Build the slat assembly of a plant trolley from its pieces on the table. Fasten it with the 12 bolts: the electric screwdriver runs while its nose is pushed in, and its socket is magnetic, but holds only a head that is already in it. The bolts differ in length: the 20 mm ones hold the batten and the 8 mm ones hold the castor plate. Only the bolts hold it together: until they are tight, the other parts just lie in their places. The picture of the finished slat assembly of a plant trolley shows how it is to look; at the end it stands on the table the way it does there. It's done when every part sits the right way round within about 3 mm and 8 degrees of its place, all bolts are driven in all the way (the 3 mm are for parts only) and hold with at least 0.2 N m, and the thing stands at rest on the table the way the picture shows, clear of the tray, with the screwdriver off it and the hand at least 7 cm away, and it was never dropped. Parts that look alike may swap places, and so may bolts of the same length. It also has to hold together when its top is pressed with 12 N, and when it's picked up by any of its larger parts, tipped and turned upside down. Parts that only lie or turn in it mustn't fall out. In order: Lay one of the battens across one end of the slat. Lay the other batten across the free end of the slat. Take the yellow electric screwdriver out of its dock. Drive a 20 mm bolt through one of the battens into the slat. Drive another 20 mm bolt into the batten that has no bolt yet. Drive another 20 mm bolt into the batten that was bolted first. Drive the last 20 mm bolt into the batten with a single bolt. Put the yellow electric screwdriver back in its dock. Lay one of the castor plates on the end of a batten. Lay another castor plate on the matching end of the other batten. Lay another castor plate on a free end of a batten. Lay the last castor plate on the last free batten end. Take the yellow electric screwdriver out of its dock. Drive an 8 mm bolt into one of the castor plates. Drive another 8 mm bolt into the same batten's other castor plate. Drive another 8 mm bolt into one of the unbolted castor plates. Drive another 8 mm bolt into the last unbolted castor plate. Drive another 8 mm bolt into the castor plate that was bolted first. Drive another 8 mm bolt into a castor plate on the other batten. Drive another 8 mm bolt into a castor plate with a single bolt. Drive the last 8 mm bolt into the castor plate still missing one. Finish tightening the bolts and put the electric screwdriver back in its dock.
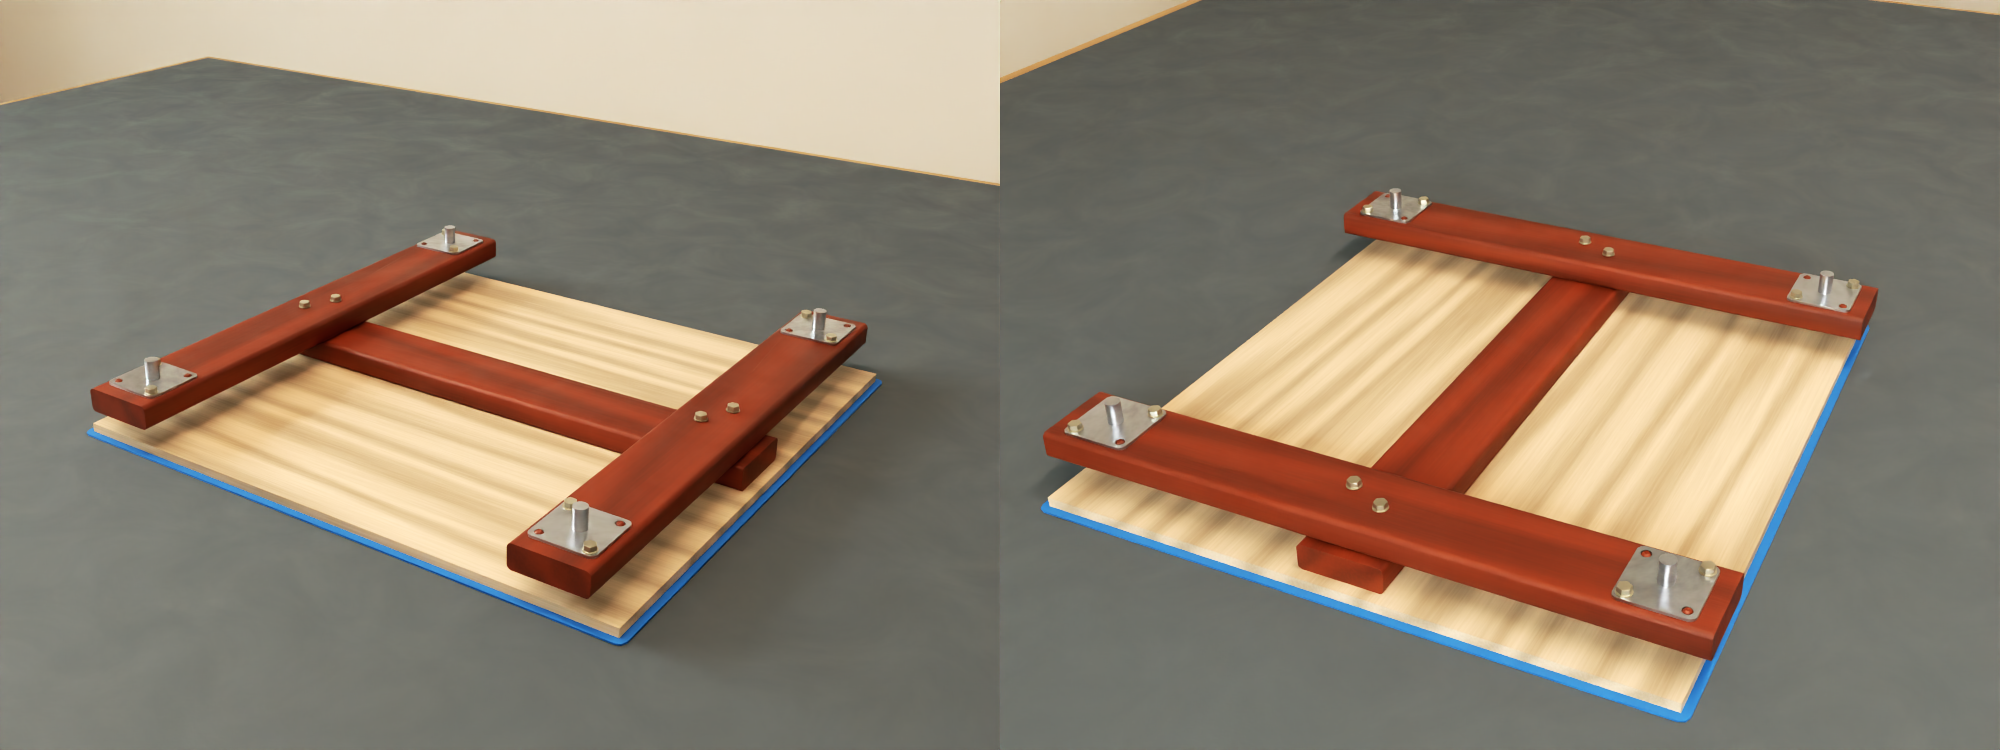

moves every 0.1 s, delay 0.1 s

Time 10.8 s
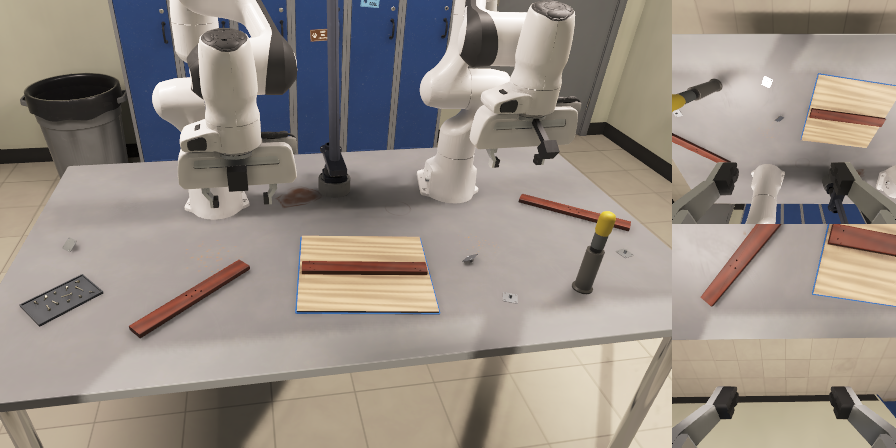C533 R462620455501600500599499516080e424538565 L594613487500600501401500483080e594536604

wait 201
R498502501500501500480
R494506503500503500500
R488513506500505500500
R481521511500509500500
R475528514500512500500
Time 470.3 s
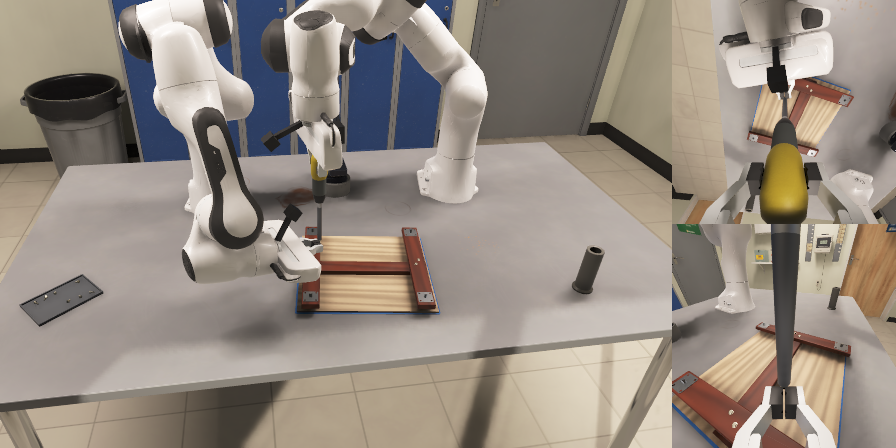C533 R497667490587515548548499412002e423560526 L495620490503600500466501594034e535563603

L500508500
L500508500
hold
hold
hold
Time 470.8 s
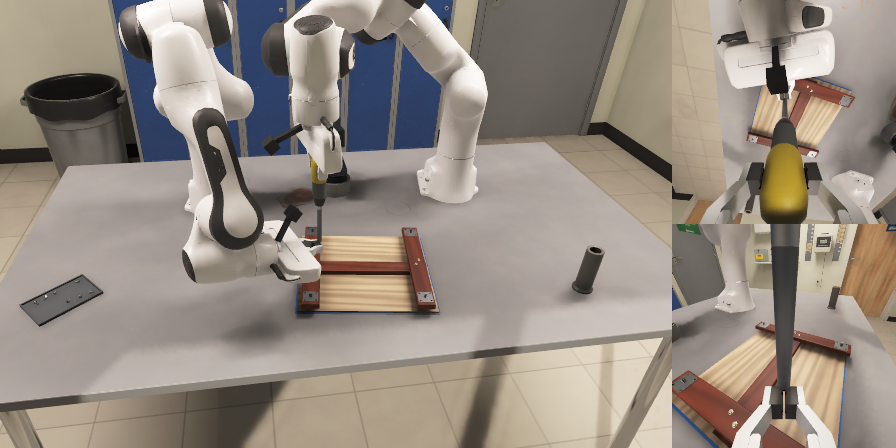C533 R497667490587515547548500412002e423560525 L496622490503600500466501594034e535563603

L500501500
L500498500
L500497500
hold
hold
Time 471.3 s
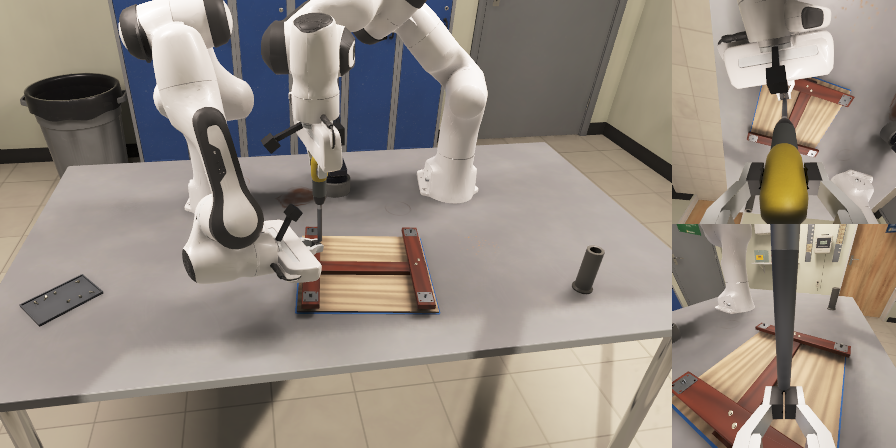C533 R497667490587514548548499412001e423560526 L496621490503600500466501594034e535563603

hold
hold
hold
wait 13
L500499500
R500500500500500500515
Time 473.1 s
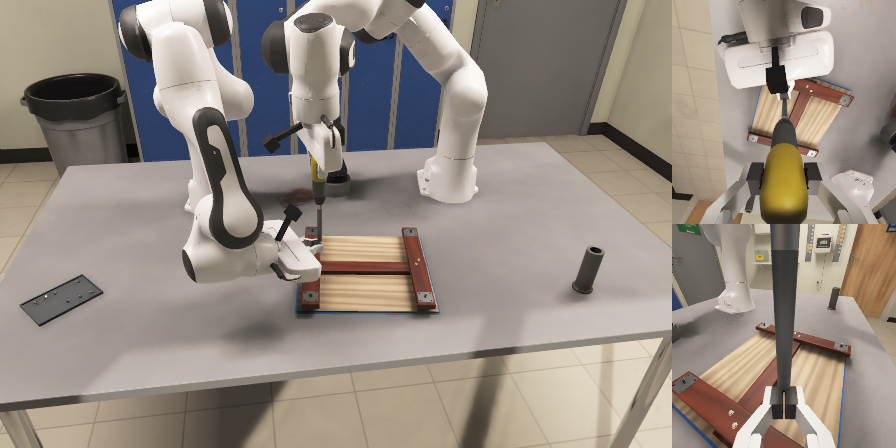C533 R497667490587514548548499412001e423560526 L496621490503600500466501594034e536563603

R500500500500500500508
L500499500
hold
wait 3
R497499498 L500496500
R492499496 L500493499
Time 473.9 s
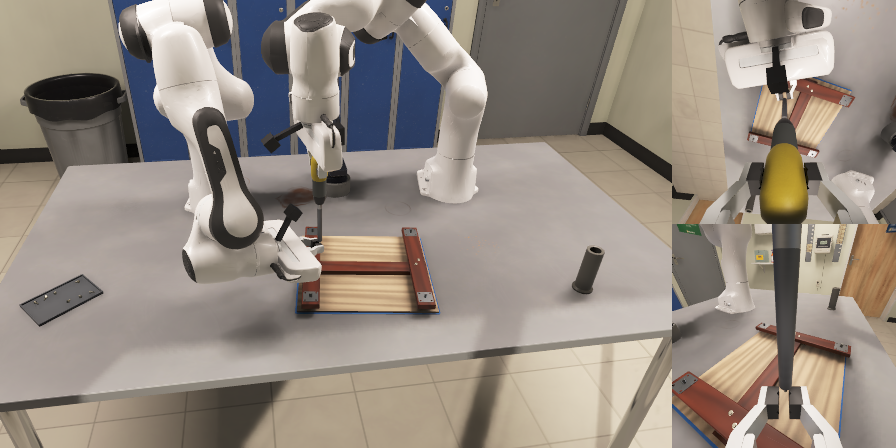C533 R497667490587514548548499412008e423560526 L496621490503600500466501594034e536563603

R485498492500500501500 L500494495
R478497489 L499501490e496507490
R470498489501500504500 L499515482501500500500
R464502492502501509500 L499528475
R459505496503502514500 L499537472
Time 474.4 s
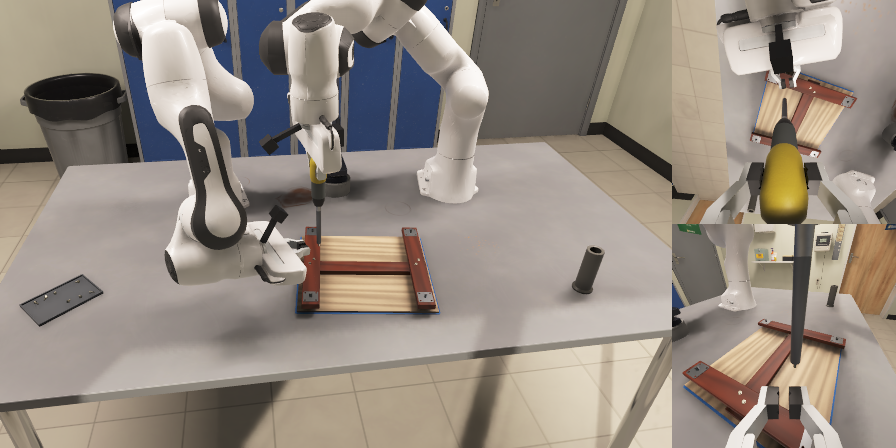C533 R488666486586517548548501412008e420559526 L495621486504600500466501594034e534565599

R453508498504503518500 L497540473e489525476
R450509499504505520500 L499536479
R449510499504505521500 L500529485
R449510499504506521500 L500518492
R448511499504506521500 L500511498
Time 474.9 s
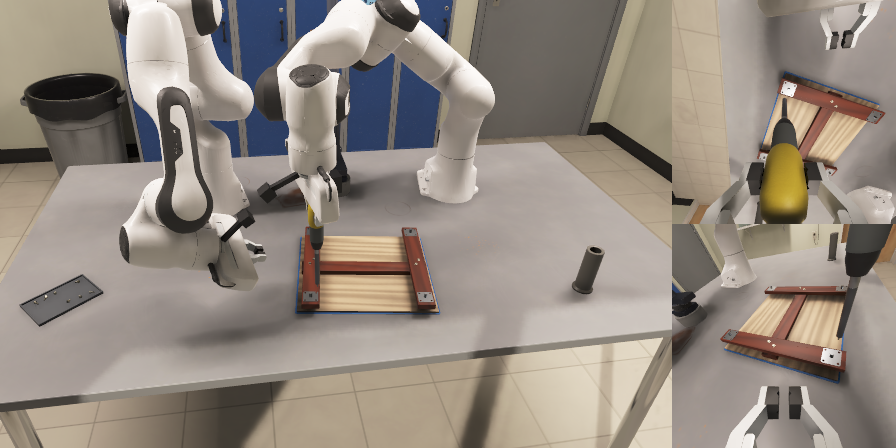C533 R460670484580543543536523410008e416552535 L495641473503600501466500594034e530576586

R449511500503507521500 L500504500
R450510499502508521500
R449510499502508521500
R448511498502509521500
R449511499501510520500
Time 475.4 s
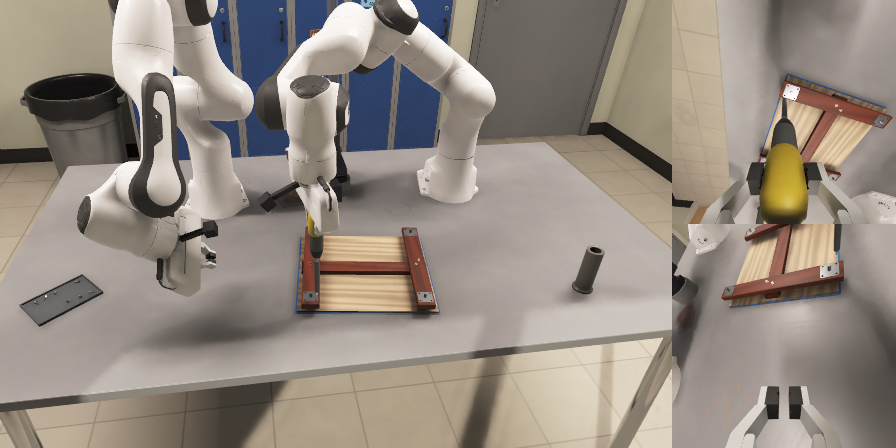C533 R433676484565568535510537408008e414548541 L495643473503600501466501594034e530576587

R449510499500510520500
R449510498500511520500
R449510498499512519500
R449510499498512519500
R449510500498513519500
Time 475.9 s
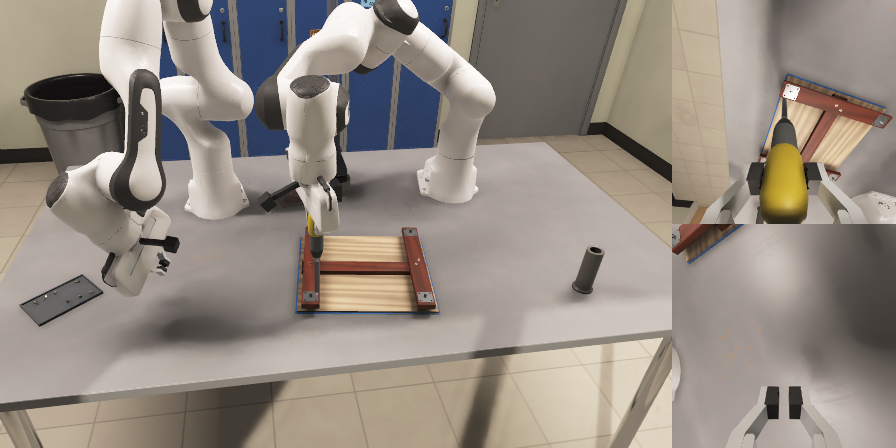C533 R405681483545587523477536409008e411546543 L495643473503600501466501594034e530576587

R449511499497513518500
R448511498497513518500
R448510499496514517500
R448510499495514517500
R449510499494514516500
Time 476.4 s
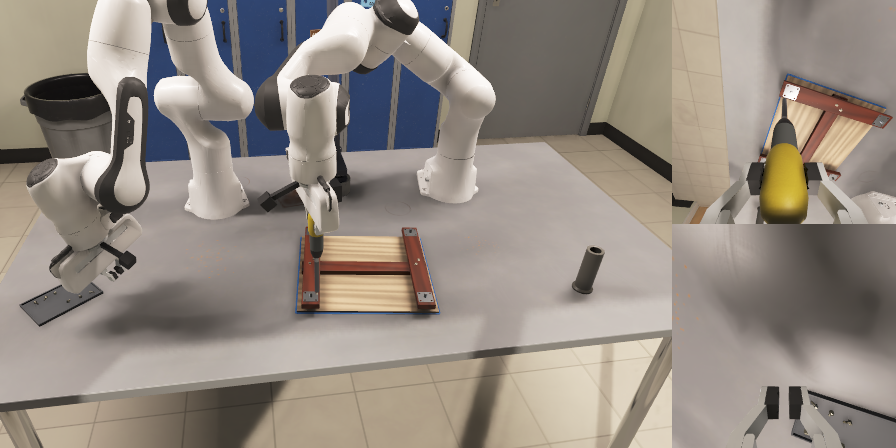C533 R378686482520598509446519418008e409548541 L495643473503600501466501594034e530576587

R454511498494513515500
R463512499495510512500
R475514500497506508500
R487512500498504505500
R495509500
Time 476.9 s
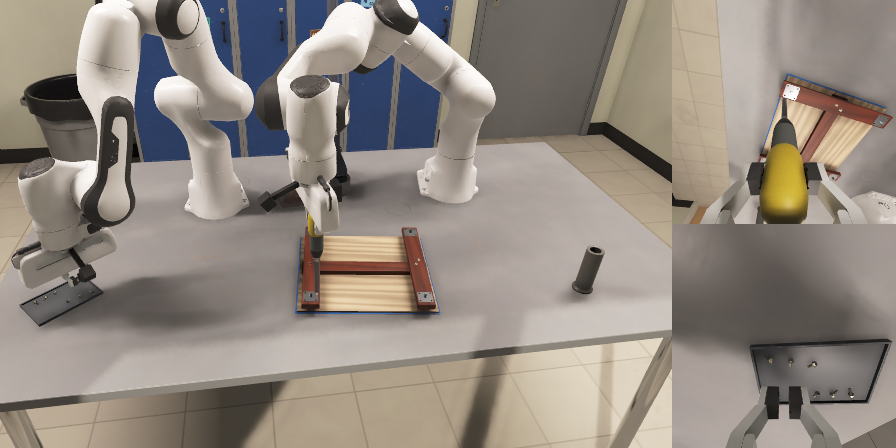C533 R358692481501600500430500429008e406553534 L495643473503600500466501594034e530576587

R500505500
R500503500
hold
hold
hold
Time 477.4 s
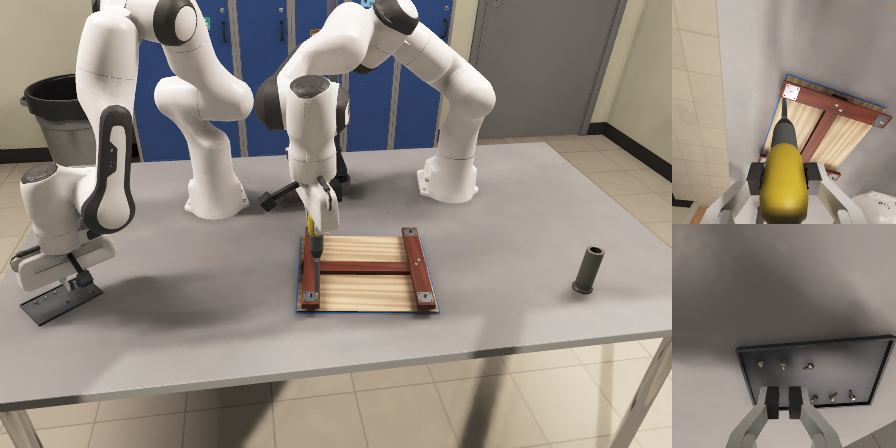C533 R358694481499600499429499429008e406554533 L495643473503600501466501594034e530576587

hold
hold
hold
hold
hold
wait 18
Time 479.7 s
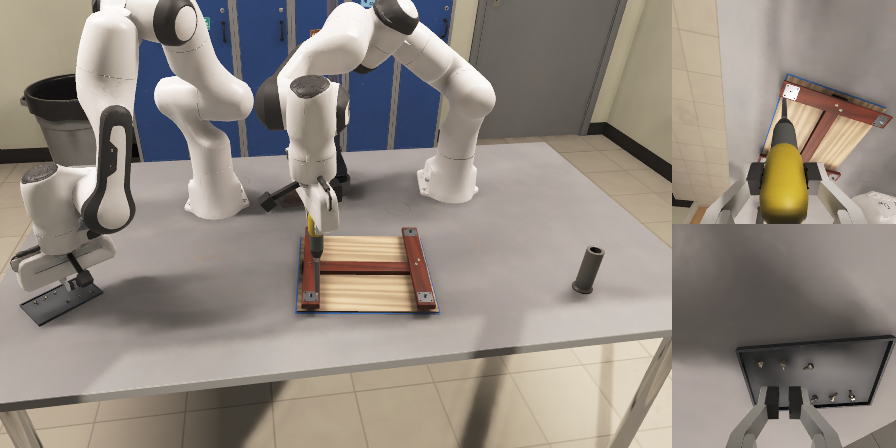C533 R358694481499600499429499429008e406554533 L495643473503600501466501594034e530576587

hold
hold
hold
hold
hold
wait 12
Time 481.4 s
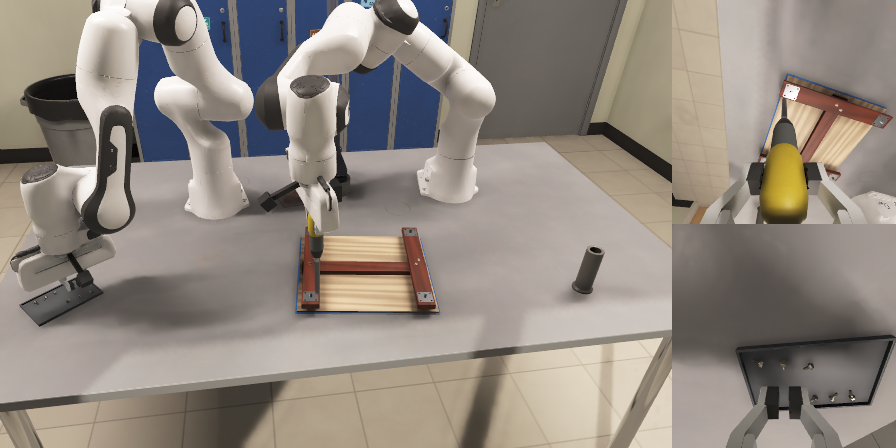C533 R358694481499600499429499429008e406554533 L495643473503600501466501594034e530576587

hold
hold
hold
hold
hold
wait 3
